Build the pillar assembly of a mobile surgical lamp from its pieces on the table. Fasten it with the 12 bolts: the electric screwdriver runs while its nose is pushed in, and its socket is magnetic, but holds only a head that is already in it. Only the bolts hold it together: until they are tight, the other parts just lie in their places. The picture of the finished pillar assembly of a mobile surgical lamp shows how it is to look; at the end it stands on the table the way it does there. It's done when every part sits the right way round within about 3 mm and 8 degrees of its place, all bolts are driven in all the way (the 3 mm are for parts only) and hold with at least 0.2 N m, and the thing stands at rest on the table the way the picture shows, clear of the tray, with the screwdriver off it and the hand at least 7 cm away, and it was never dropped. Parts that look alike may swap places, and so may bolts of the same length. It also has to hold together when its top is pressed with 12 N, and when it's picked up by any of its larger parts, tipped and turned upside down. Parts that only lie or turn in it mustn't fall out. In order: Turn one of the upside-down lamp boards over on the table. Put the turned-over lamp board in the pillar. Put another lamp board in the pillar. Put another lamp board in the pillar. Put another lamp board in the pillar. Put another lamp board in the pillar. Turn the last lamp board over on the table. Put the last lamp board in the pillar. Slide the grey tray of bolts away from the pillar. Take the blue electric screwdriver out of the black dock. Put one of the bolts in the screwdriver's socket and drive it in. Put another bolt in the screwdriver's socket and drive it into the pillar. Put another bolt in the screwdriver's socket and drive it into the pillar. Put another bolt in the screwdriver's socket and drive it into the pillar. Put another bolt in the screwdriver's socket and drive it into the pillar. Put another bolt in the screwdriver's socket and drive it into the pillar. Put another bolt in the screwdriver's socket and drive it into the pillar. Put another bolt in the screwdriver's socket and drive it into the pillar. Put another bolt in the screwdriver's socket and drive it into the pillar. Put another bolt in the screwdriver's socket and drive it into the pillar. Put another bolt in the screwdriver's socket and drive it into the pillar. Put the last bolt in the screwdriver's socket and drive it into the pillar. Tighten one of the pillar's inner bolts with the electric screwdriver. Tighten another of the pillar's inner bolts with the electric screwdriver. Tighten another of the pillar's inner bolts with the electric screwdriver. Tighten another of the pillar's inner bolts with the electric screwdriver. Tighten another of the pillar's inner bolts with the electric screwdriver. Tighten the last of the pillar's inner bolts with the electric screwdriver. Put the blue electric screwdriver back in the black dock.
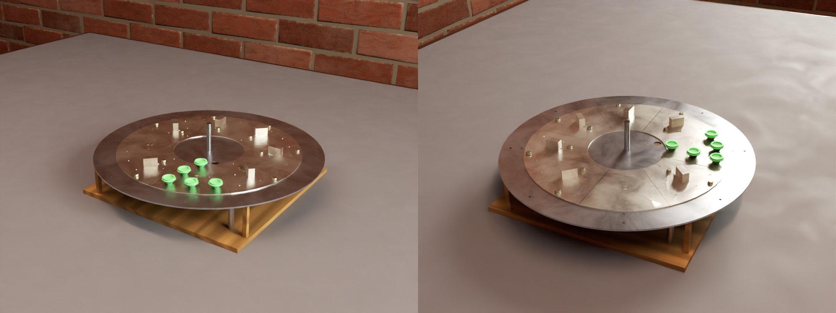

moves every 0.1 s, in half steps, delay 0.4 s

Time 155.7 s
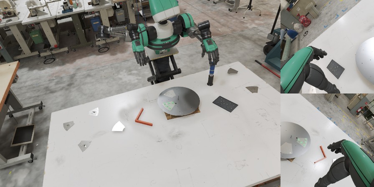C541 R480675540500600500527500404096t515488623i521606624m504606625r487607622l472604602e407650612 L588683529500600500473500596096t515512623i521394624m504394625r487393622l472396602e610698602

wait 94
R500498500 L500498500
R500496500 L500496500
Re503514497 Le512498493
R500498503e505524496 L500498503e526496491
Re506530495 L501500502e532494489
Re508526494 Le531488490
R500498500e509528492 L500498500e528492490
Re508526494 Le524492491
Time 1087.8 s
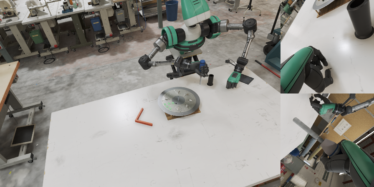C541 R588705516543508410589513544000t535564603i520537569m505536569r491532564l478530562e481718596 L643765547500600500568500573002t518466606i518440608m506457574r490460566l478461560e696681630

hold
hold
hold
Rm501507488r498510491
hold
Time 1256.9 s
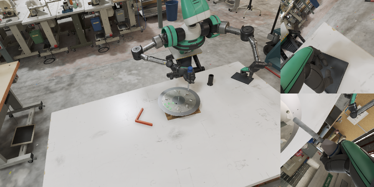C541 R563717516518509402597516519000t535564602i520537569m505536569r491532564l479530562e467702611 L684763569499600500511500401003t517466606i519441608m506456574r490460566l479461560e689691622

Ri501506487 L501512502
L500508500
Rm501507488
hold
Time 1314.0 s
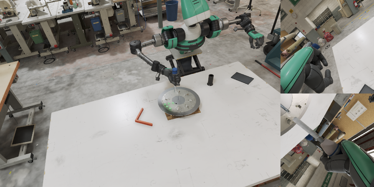C541 R539705498518509402597513519000t535564602i520537569m505536569r491532564l479530562e465689612 L687699571511591459476542587002t517466606i518440608m507457574r490460566l479461559e710690687

R549484488 Le498486504
R528508493
R513480497
hold
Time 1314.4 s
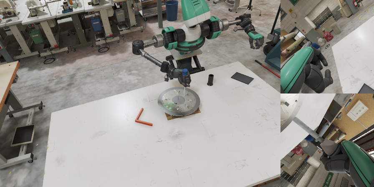C541 R553705495518509402597513519000t535564602i520537569m505536569r491532564l479530562e470686604 L687698571512591459476542587002t517466606i518440608m507457574r490460566l479461559e710691687

hold
R499500498m501507488
hold
hold
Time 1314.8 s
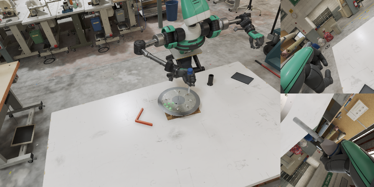C541 R559704493518508402597513519000t535564602i520537569m505536569r491532564l479530562e474684599 L687698571511591459476542587002t517466606i518440608m507457574r490460566l479461559e710689687

hold
Rl499509487
Rl500509487e500510500
Ri500507487m500507488r498510492 Le500500500
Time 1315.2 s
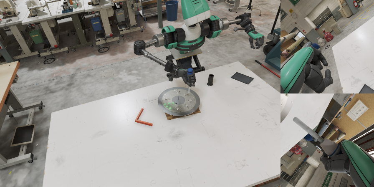C541 R559704493518508402597513519000t535564602i520537569m506536568r491532564l479530562e473684599 L687698571511591459476542587002t517466606i518440608m507457574r490460566l479461559e710689687

Re500514500
Le498486504
Re499522498
Rm499507489 Le498494501
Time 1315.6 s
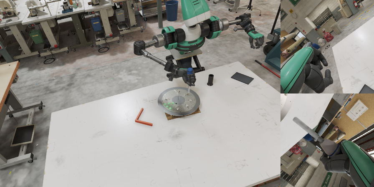C541 R559706493518509402597514520000t535564602i520537569m506536568r491532564l479530562e473686599 L687699571511591460475542587002t517466606i518440608m507457574r490460566l479461559e710691687

Re500526500
Rr499510491e498526501
Re500532500
Ri501506487e501526502
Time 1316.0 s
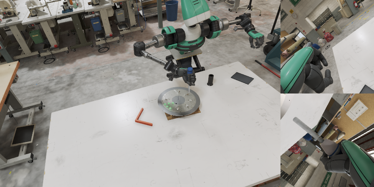C541 R559706493518509402597514520000t535564602i520538569m505536569r491532564l478530562e473689599 L687699571511591460475542587002t517466606i518440608m507457574r490460566l479461559e710690687

Re503524500
Rm500507488e502528499
Re502530499
Re504532499
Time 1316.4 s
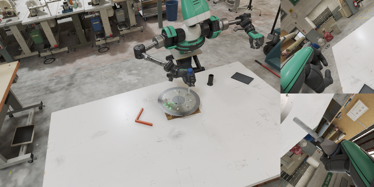C541 R559704493518508402597513519000t535564602i520537569m505536569r491532564l478530562e473693599 L687698571511591459476542587002t517466606i518440608m507457574r490460566l479461559e710690687

Re506534501
R500496503e508538501
Re511544501
Rm501507489e516548500
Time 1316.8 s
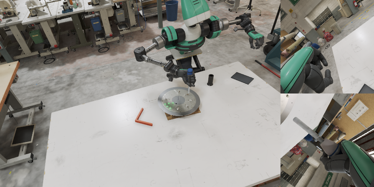C541 R559705493518509402597513519000t535564602i520537569m505536568r491532564l478530562e473699599 L687699571511591459476542587002t517466606i518440608m507457574r490460566l479461559e710690687

Re520556499
R500494500i501506487e526562497
Re534566498
Re540566498
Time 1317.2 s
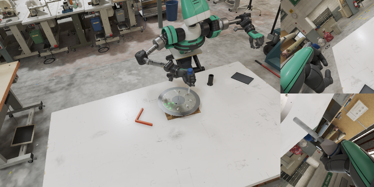C541 R559705493519509402597513520000t535564602i520537569m505536568r491532564l478530562e475707600 L687698571511591459476542587002t517466606i518440608m507457574r490460566l479461559e710689687

hold
Re510516500
Rm500507488
hold
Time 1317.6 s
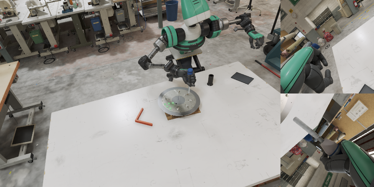C541 R559704493519508402597513520000t535564602i520537569m506536569r491532564l478530562e483724599 L687698571511591459476542587002t517466606i518440608m507457574r490460566l479461559e710689687

hold
hold
R498498501m499507489
hold
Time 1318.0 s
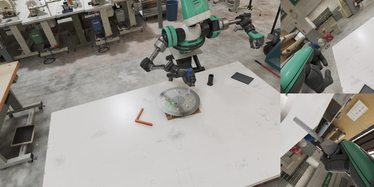C541 R559704493518508402597513519000t535564602i520537569m506536568r491532564l478530562e484726599 L687698571511591459476542587002t517466606i518440608m507457574r490460566l479461559e710689687

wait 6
Rm500507488
hold
hold
hold
Rr499510492
hold
Rm501507489
hold
hold
Ri501507488
hold
hold
Rm500507489
hold
hold
hold
Rm499507488
hold
R501500502
R500514500
R500532500
R497548500
R497552500
R500544500r498510491
R503530500m500507489
